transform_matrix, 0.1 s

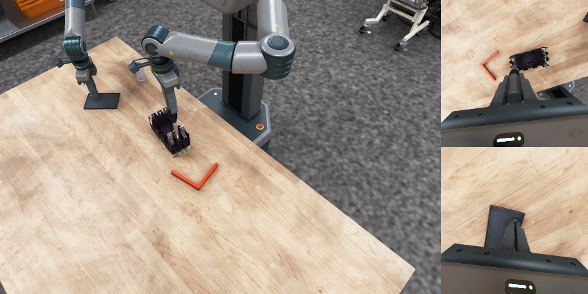R 669 -201 19, 0 0 -100, -62 -79 0, 5. L 582 289 249, -1 6 -100, -26 -96 -6, 29. Base. Camera 1005 968 1083, -41 -42 -81, -72 70 0
right matrix: 0.786 -0.618 0.005 0.669 -0.618 -0.786 -0.002 -0.201 0.005 -0.002 -1.000 0.019; gripper: 0.005
left matrix: 0.966 -0.257 -0.007 0.582 -0.256 -0.964 0.064 0.289 -0.023 -0.060 -0.998 0.249; gripper: 0.029
base: 0.000 0.000 0.000

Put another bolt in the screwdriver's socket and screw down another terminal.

right matrix: 0.786 -0.618 0.005 0.669 -0.618 -0.786 -0.001 -0.201 0.005 -0.002 -1.000 0.019; gripper: 0.000
left matrix: 0.966 -0.258 -0.006 0.582 -0.257 -0.964 0.064 0.287 -0.022 -0.060 -0.998 0.244; gripper: 0.000
